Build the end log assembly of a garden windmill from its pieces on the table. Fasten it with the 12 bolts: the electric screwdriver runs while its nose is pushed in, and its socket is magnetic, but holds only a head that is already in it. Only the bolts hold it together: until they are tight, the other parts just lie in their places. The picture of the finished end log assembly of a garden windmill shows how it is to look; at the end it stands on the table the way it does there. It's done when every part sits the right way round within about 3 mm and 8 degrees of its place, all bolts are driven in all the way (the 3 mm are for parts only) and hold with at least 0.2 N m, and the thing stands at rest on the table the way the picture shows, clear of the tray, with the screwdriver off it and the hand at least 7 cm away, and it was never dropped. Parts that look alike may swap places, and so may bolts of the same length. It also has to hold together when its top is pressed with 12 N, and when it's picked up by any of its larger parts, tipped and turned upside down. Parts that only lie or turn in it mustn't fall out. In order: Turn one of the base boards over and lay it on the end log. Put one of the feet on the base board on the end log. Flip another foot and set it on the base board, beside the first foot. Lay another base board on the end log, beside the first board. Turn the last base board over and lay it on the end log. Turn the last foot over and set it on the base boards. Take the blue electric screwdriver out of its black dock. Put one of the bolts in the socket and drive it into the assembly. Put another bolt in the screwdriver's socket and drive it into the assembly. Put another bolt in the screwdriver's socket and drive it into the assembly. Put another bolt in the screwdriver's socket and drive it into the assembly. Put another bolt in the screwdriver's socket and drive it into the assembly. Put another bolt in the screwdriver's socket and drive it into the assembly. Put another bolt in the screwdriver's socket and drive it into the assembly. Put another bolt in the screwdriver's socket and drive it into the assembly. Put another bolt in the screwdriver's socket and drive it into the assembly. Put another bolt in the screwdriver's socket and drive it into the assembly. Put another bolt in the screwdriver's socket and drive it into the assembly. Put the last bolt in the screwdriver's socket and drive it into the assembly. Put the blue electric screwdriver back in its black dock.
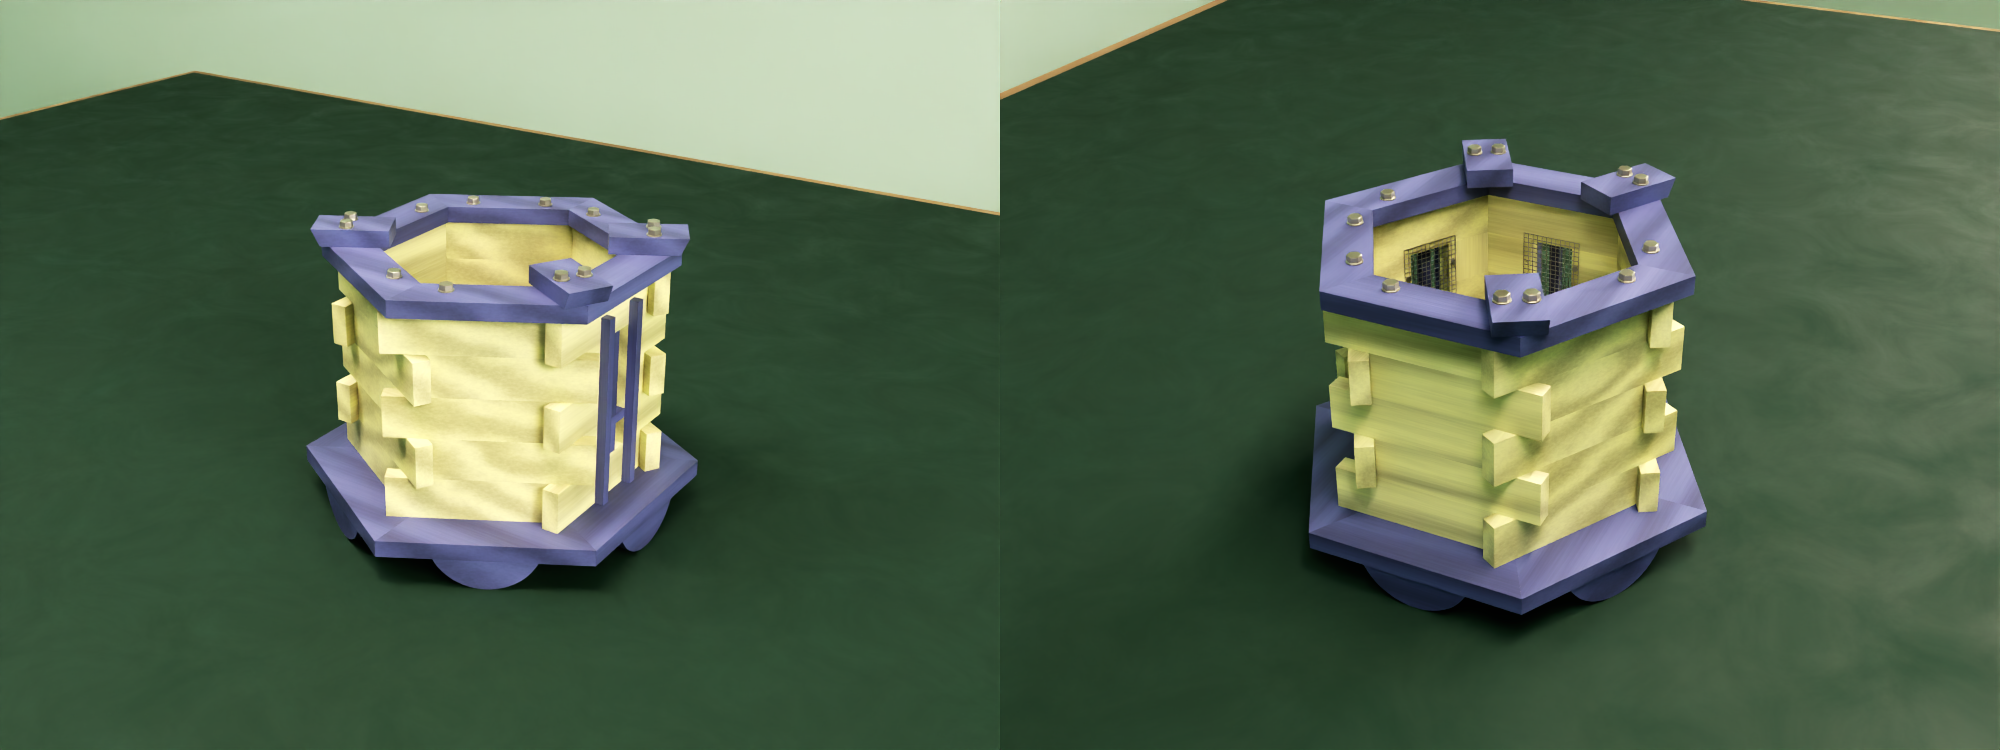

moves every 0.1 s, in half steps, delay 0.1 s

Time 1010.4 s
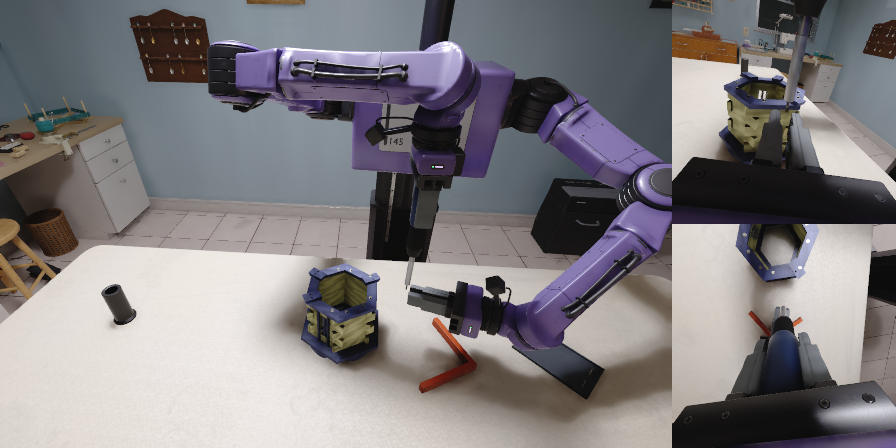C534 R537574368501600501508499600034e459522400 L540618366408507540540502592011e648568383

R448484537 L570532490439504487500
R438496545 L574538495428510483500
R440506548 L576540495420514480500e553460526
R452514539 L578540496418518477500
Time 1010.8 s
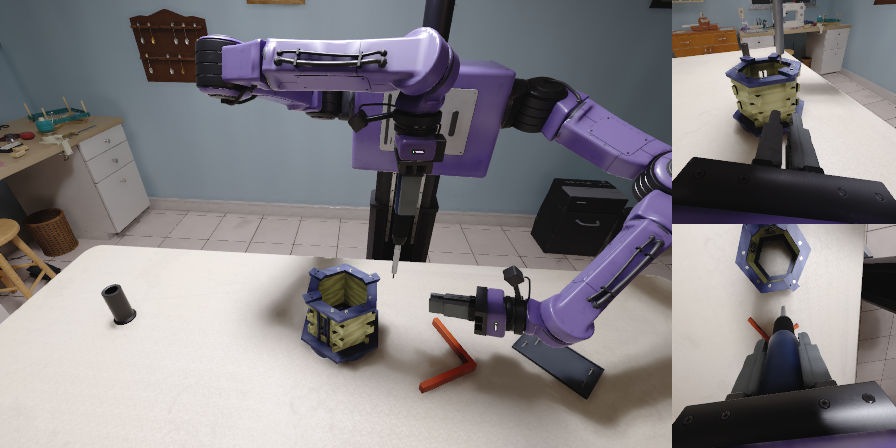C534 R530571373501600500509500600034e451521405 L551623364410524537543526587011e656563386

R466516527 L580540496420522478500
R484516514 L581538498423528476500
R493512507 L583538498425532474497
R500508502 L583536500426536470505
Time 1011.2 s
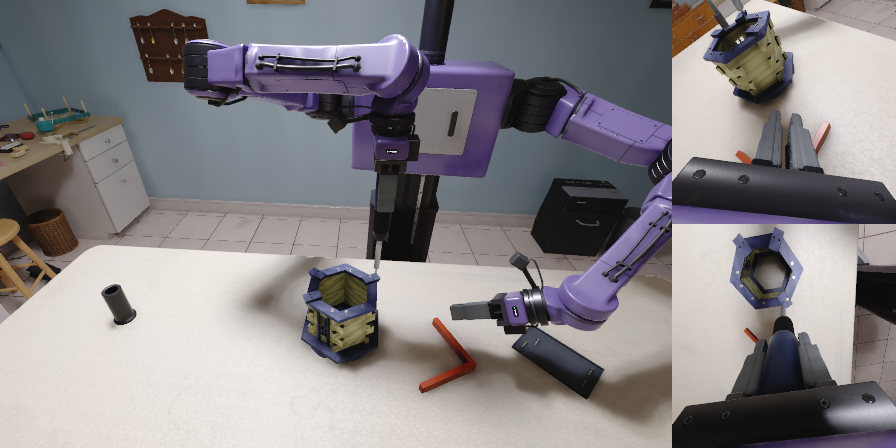C534 R523574379501600500509500600034e444523410 L564629364419551529557555562011e664556390

R500502502 L585536499428540469500
L585534499432544467500e530468529
L587536497436548466500
L587536497439550464500
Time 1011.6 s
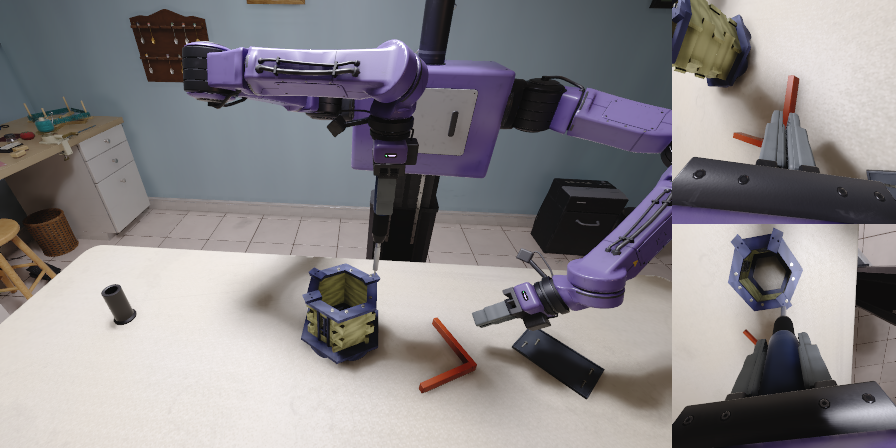C534 R523575379501600501509499600034e444524410 L578635364435573519576561522006e670549395

L590534495443554461500
L590534495445556459500
L590532493450558456500
L590532493456558455500e513496518
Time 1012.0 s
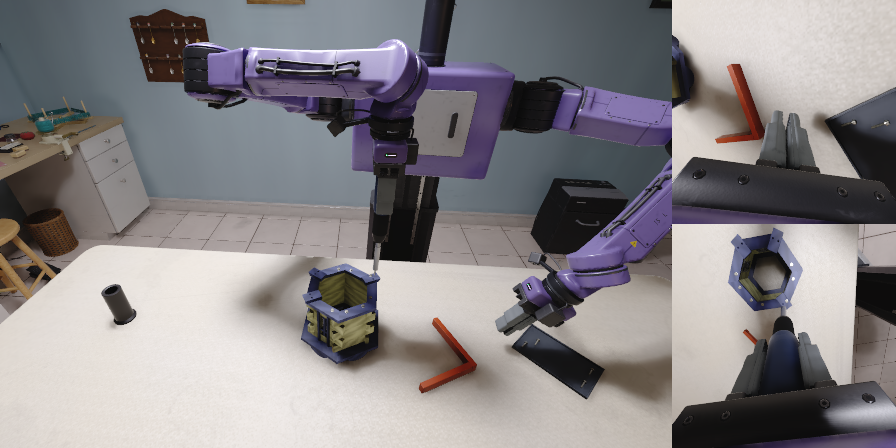C534 R523575379501600501509499600034e444524410 L592640363456589507587545479006e674546400

L586530495462556456500
L578528496468550459500
L563522495475542464500
L547516497482530473500
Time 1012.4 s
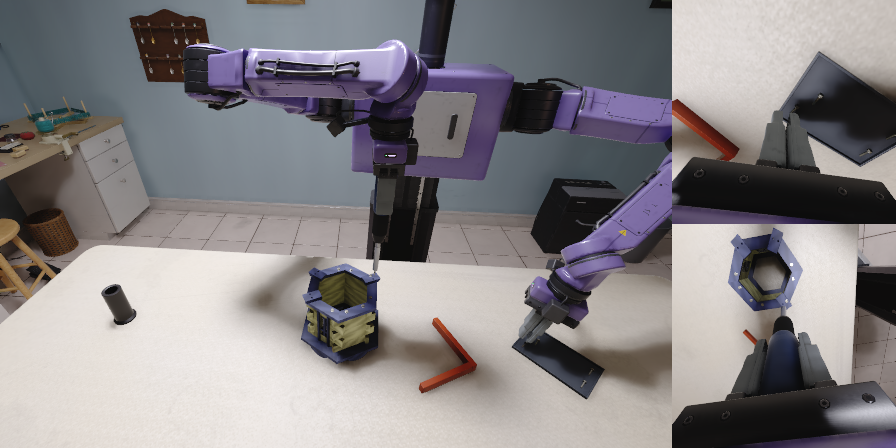C534 R523575379501600501509499600034e444525410 L606645363479598495581515444006e676545403

L529510498489520480500
L514506500
hold
hold
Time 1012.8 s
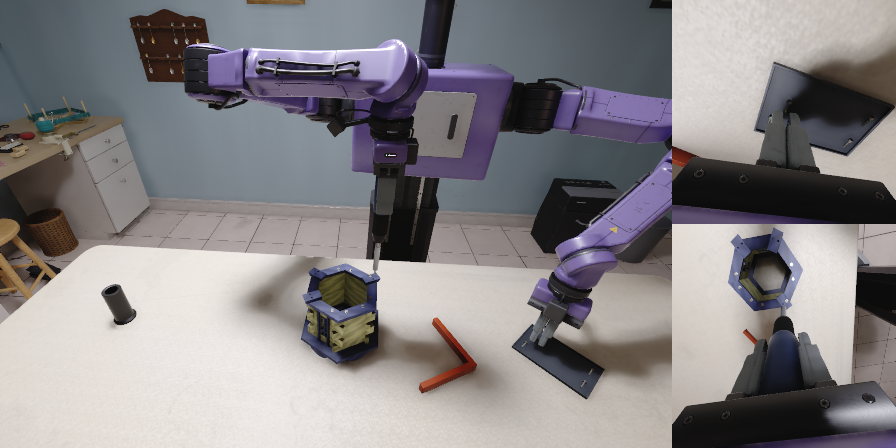C534 R523575379501600501509499600034e444525410 L612647363490599489573500432006e676545403

hold
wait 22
R500502500 L502504502
R498506500 L502512502
R498510500 L502518502
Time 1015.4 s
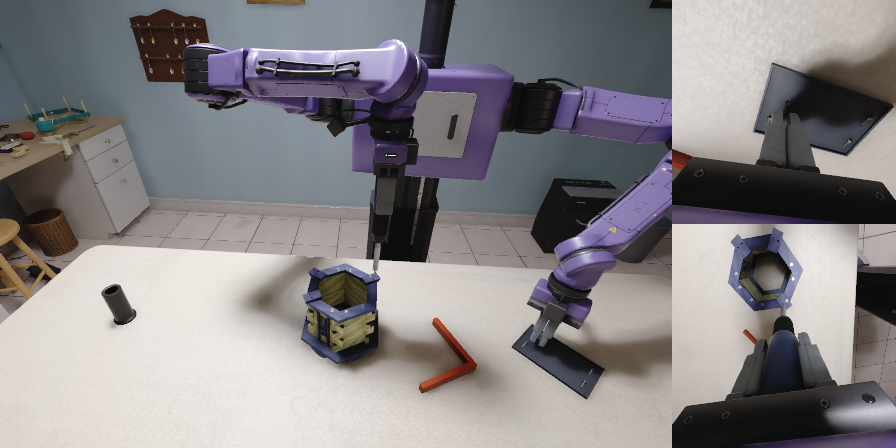C534 R523575379501600501509499600034e444525410 L612648363491599489573499432006e676545403

R498512500 L500520500
R498512500 L500518498
R498510498 L500516500
R498506500 L500512500
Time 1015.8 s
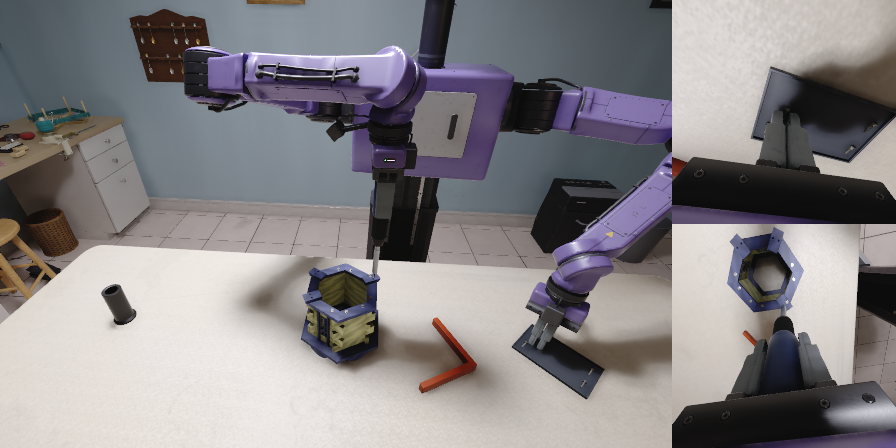C534 R523577379501600501509499600034e444526410 L612651363491599489573499432006e675546401

R498504500
R500506500 L502504500
R500506500
hold
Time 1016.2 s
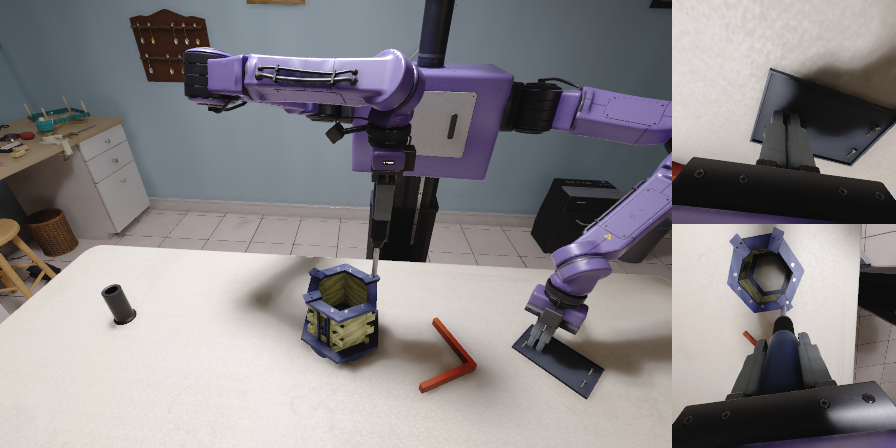C534 R522578379501600500509500600034e444526410 L612652363491599489573499432006e674546400

hold
hold
hold
hold
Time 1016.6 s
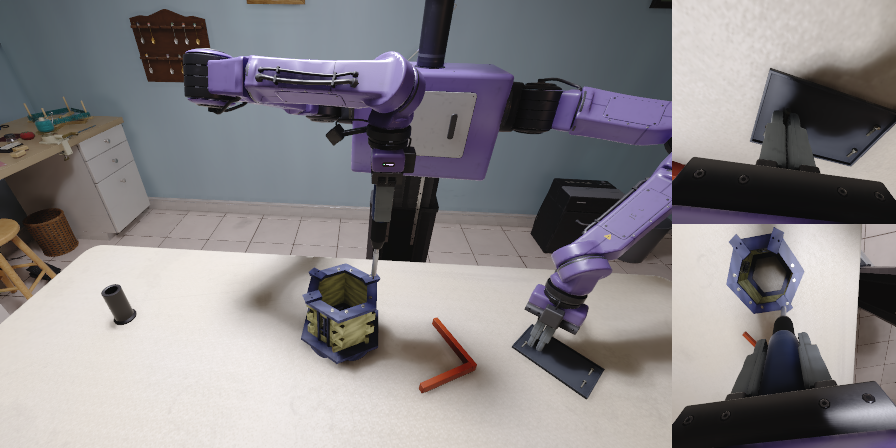C534 R522579379500600501509499600034e444526410 L612652363491599489573499432006e674546401

hold
hold
L502504500500500500497
R500500500
R500502500
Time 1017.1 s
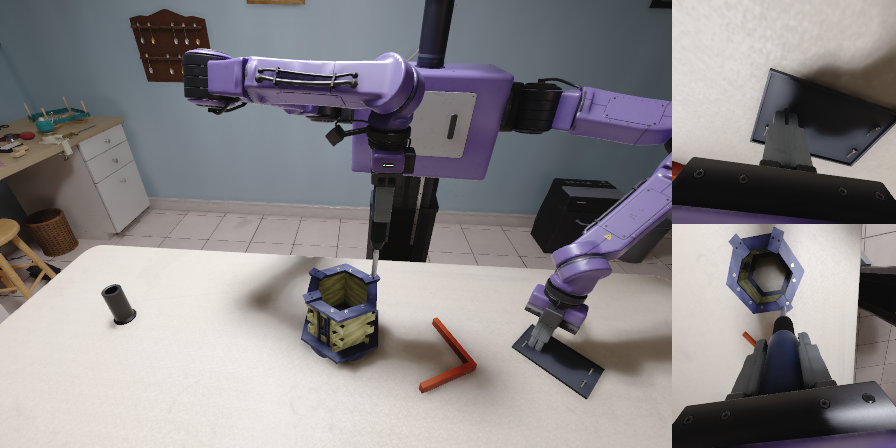C534 R522579379501600501509499600034e444526410 L612652363491599489573499432002e674546401

R500504498
R500506498
R500508498
R502510500
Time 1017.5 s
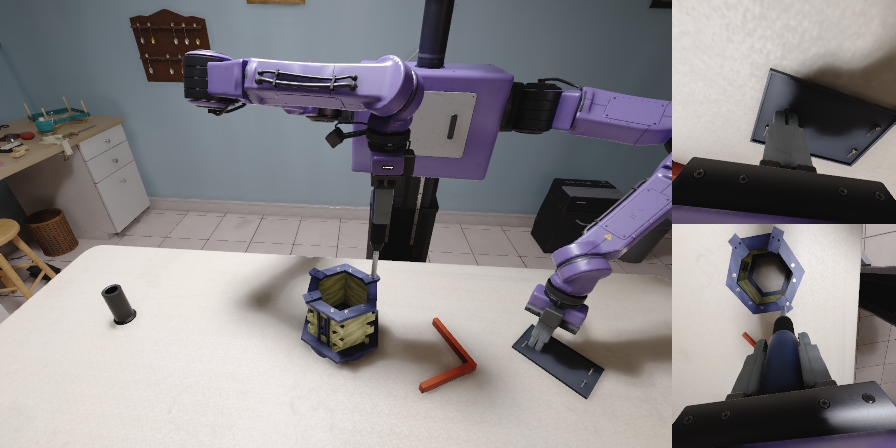C534 R522580379501600501509499600034e444527410 L612652363491599489573499432002e674546401

R502508500
hold
R500508498 L502500500
L500496498
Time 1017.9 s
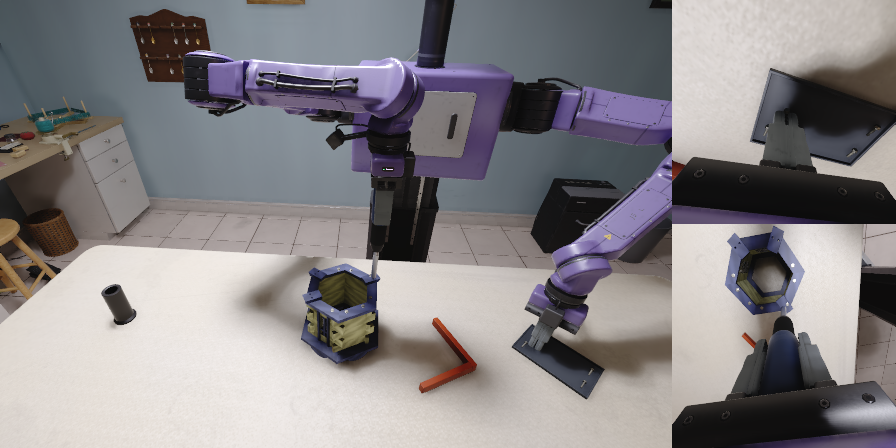C534 R522580379500600501509499600034e444527410 L612652363491599489573499432002e674546401

L498484498
L498476498
L498474500
L498480500
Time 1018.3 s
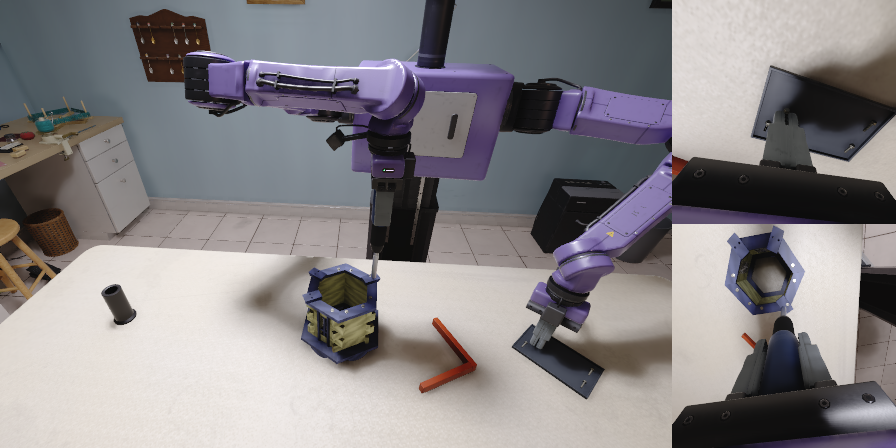C534 R522581379500600501509499600034e444527409 L612649363491599489573499432002e675545401

L500490500
hold
hold
hold
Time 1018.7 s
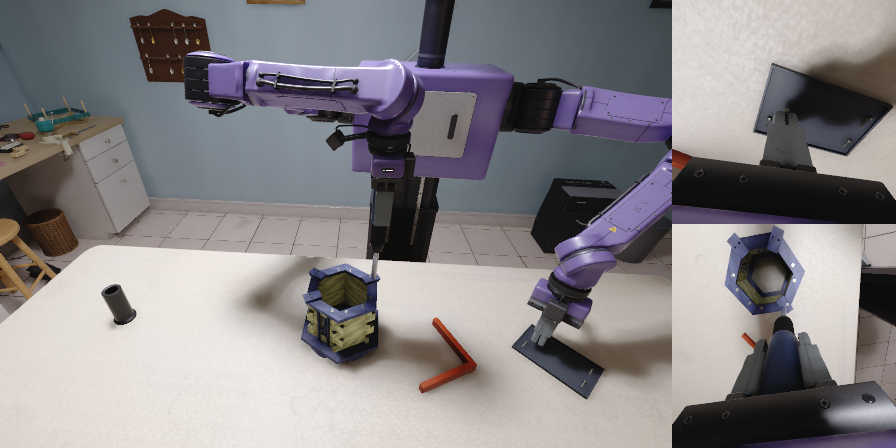C534 R522581379500600501509499600034e444527410 L612647363491599489573499432002e676545403

hold
hold
hold
hold
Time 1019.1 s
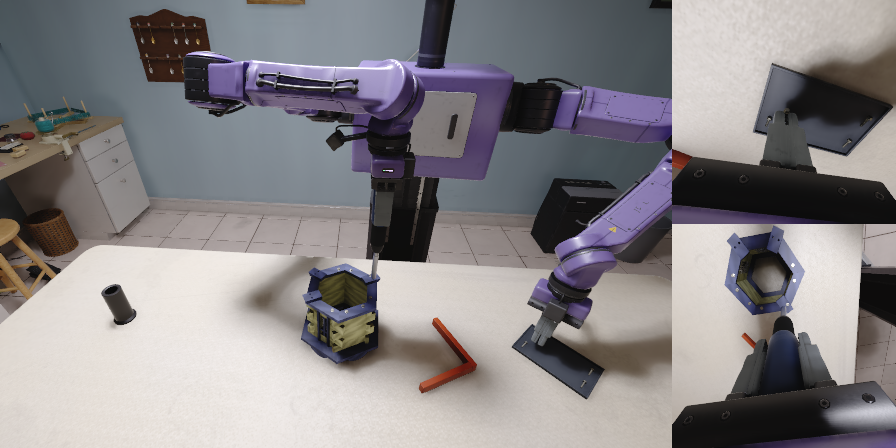C534 R522581379500600501509499600034e444527409 L612647363491599489573499432002e676545403

hold
L492492501502496502500
L479480503505490507500
L455460503512476516500
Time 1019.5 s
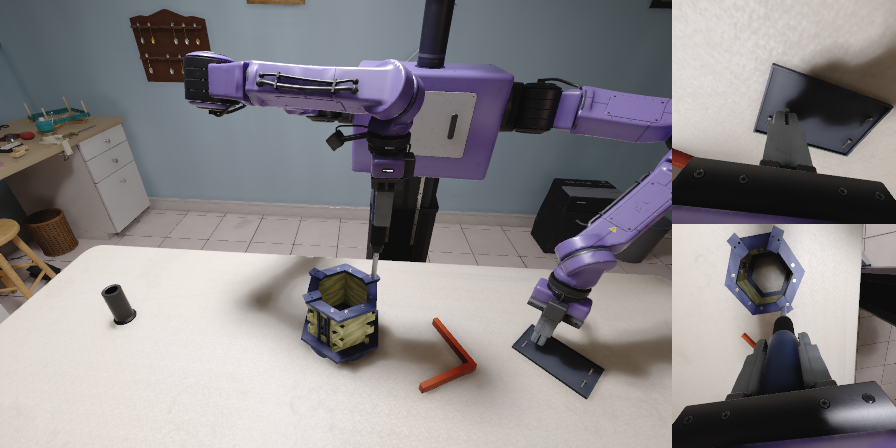C534 R522581379500600501509499600034e444527409 L611647363490599489574500433002e676545403

R500506500 L430440506516464525500
L410426507523452534500
L397420511529446537500e493488491
L389420511536440540500
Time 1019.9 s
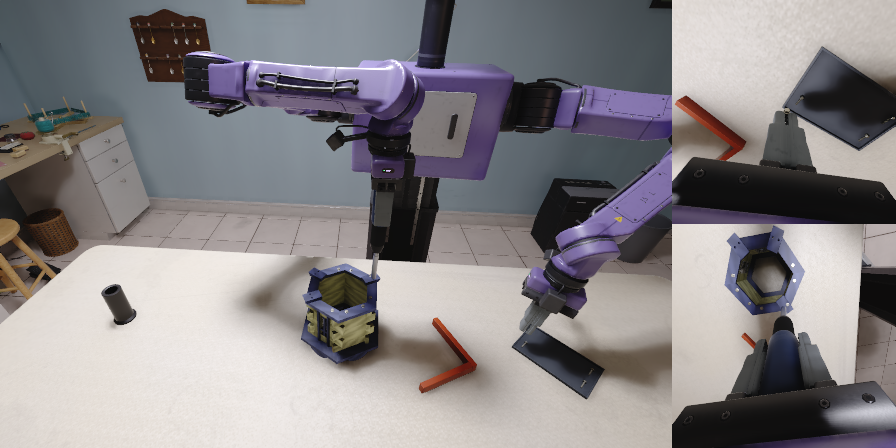C534 R522581379500600501509499600034e444527409 L601637364478597495585517450002e675542402

L383422513543438539500
L379428510549438540500
R500504498 L377434510553438538500
L377440512557440537500e464500458
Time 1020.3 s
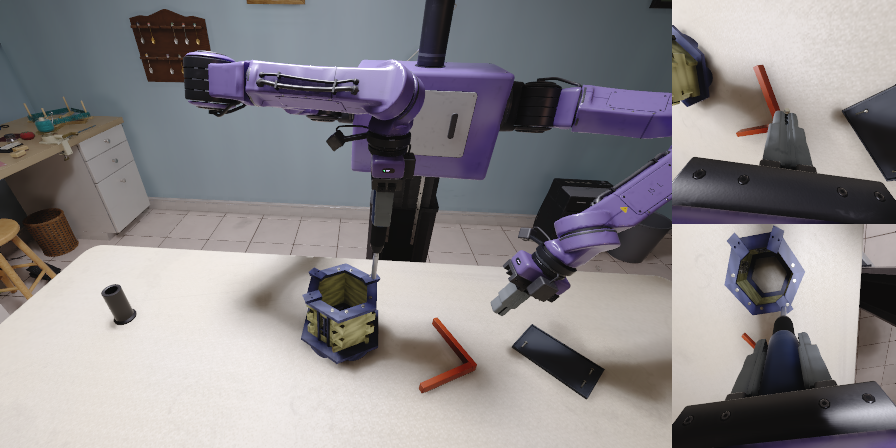C534 R522581379500600501509499600034e444527409 L582625365457590506589543489002e673540398

L377444512562442534500
L379448512564446532500
L379454512568448531500
R500504500 L381462510570452529500e454536457
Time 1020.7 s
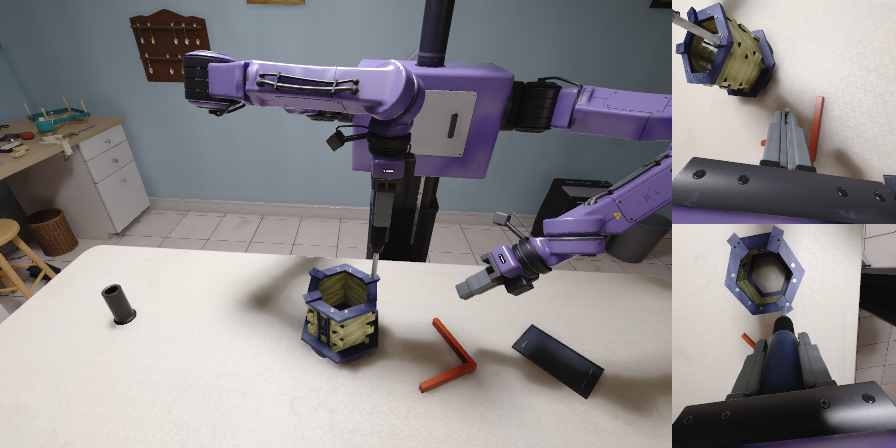C534 R522581379500600501509499600034e444527409 L562616367437576518576555534002e666540391

L381470510575454528500
L381478510577458526500
L379484512580462522500
L381492512580468520500e432580465
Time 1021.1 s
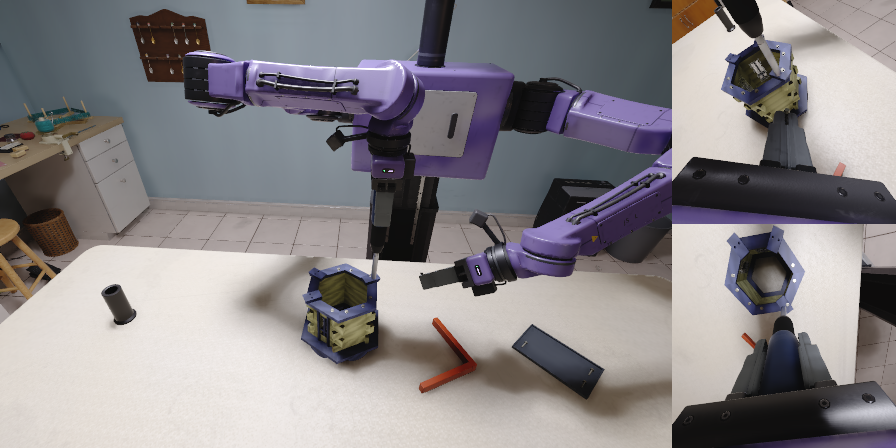C534 R522581379500600501509499600034e444527409 L543611368422555528555542572002e658545383

R498506500 L385498509578474518500
L400506507568480516500
R500506500 L418516506555484512500
L445528506537488510500
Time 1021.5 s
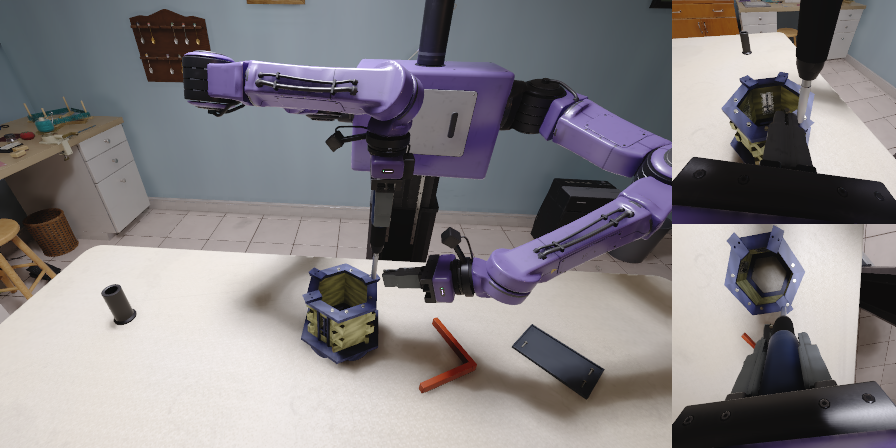C534 R522581379501600501509499600034e444527409 L525611370413534536541511591002e646558378

L469538503521492505500
L487538504
L495532503
R500504502 L500524502
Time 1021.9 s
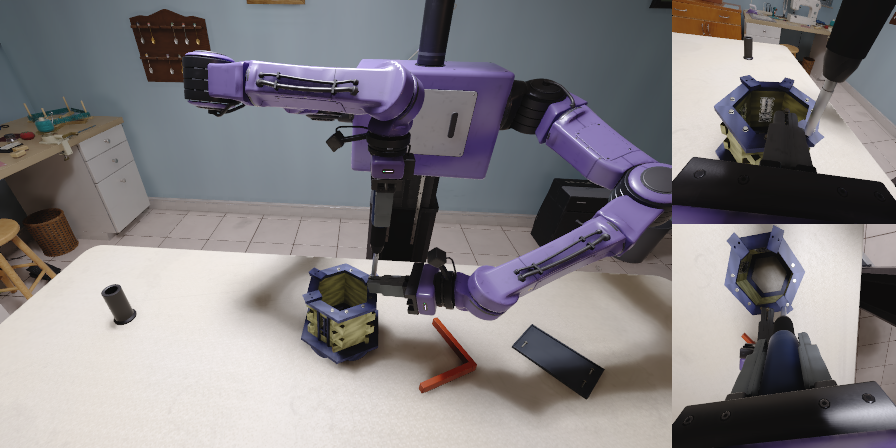C534 R522581379500600501508499600034e444527409 L519616370410526536537500593002e640566377

hold
R500506500 L502510500
R500508500
R500510498
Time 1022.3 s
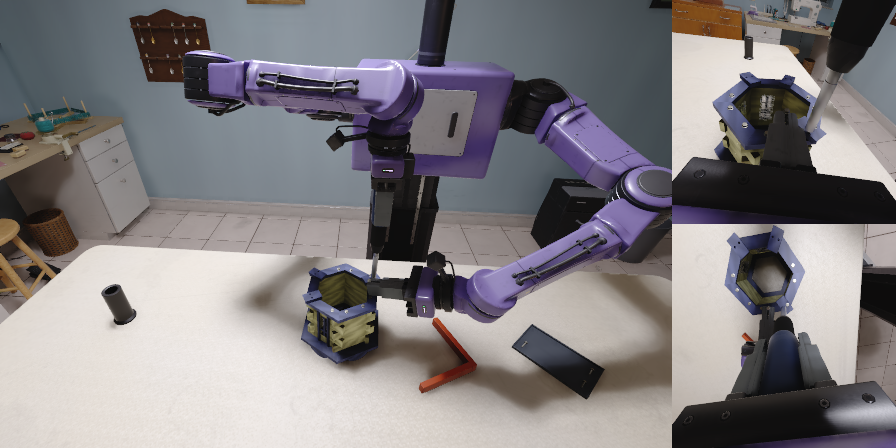C534 R522581379500600500509500600034e444527410 L519618371410525535537501593002e639568378

R500510498
hold
R499510496
hold
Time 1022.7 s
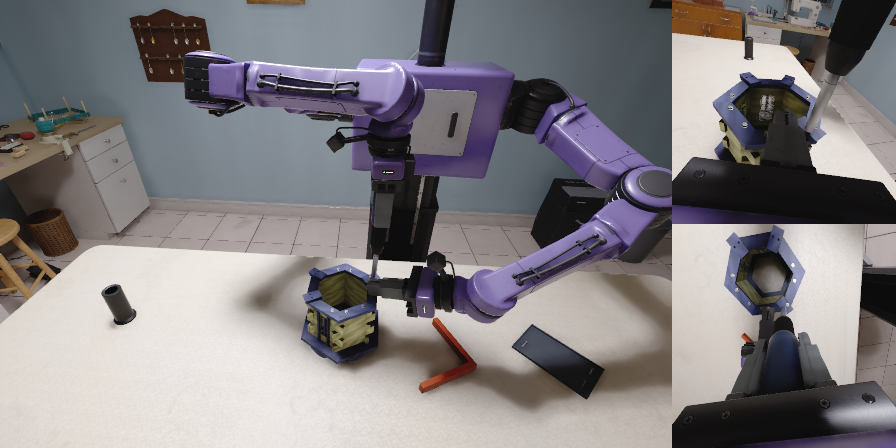C534 R522582379500600500508500600034e444527409 L519618371410525535537501593002e639568378

R500508498
R500508498
hold
hold
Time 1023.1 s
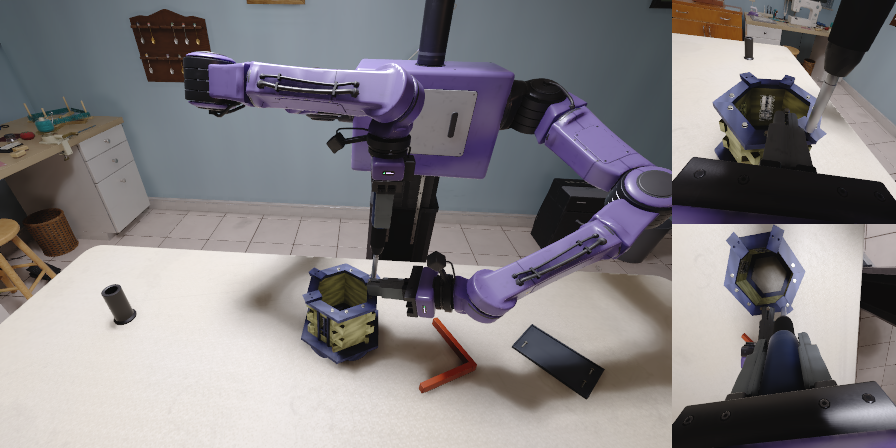C534 R523582379500600501508499600034e444527409 L519618371410525535537501593002e639568378

hold
hold
hold
hold
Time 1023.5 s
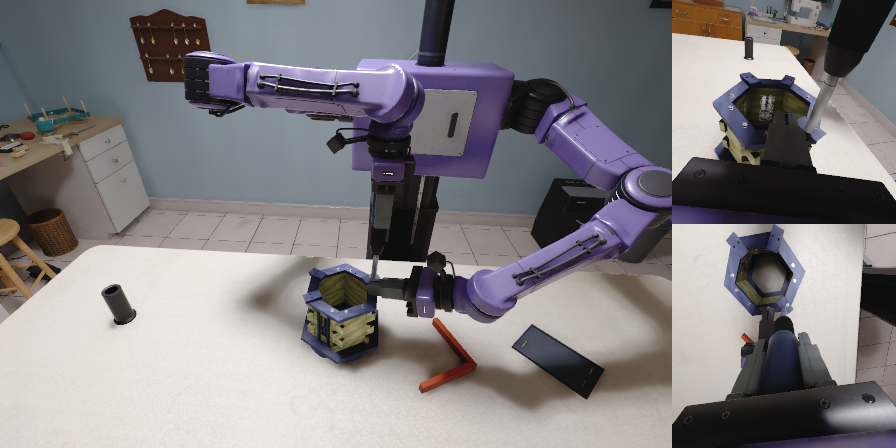C534 R522582379500600501508499600034e444527409 L519618371410525535537501593002e639568378

hold
hold
hold
hold
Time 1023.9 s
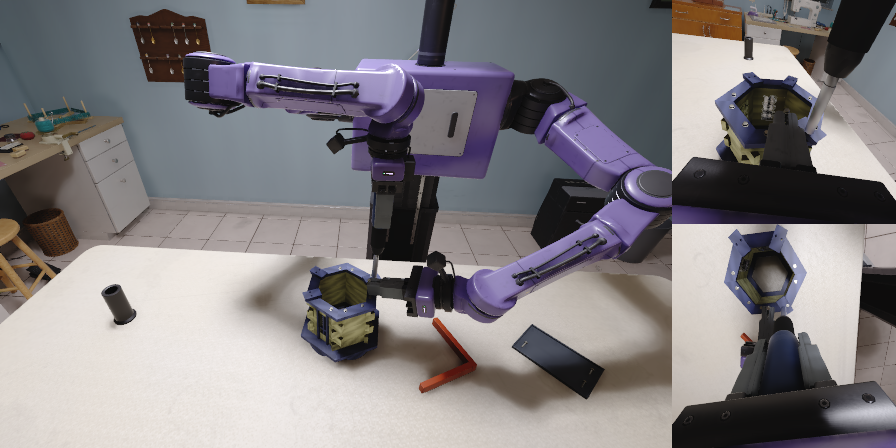C534 R523582379501600501507499600034e444527409 L519618371410525535537501593002e639568378

hold
hold
hold
hold
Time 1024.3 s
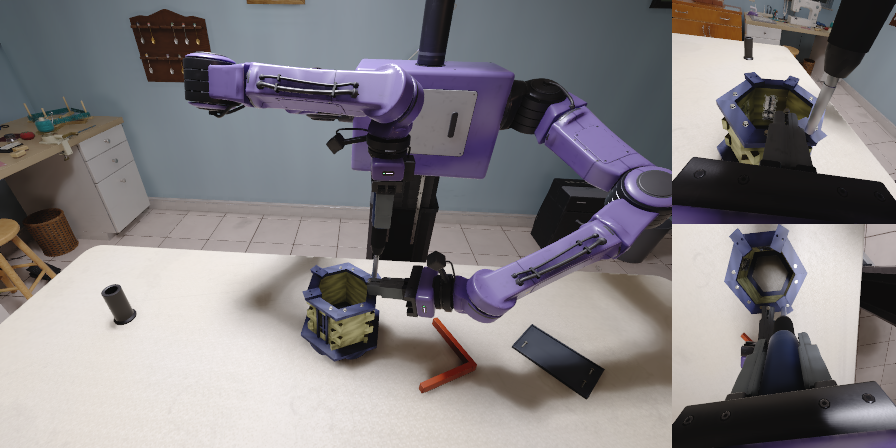C534 R523582379501600501508499600034e444528409 L519618371410525535537500593002e639568378

hold
hold
hold
hold
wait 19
